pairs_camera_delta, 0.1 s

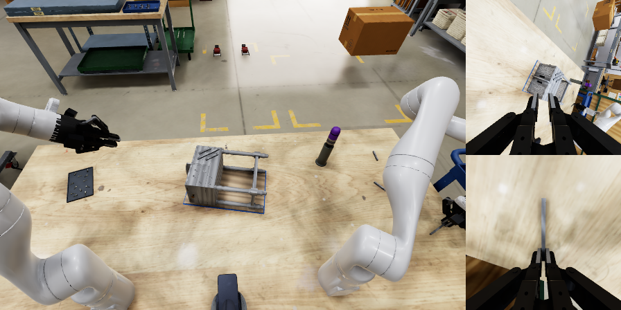R 772 235 834, 0 64 77, -47 -68 56, 5. L -373 -45 712, 62 18 76, 62 -72 -33, 16. Camera 821, 0 -63 -77

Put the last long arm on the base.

R: position x=+0 y=-2 z=-2 rotation rx=+0.1 ry=+0.0 rz=+0.0 grip=-5
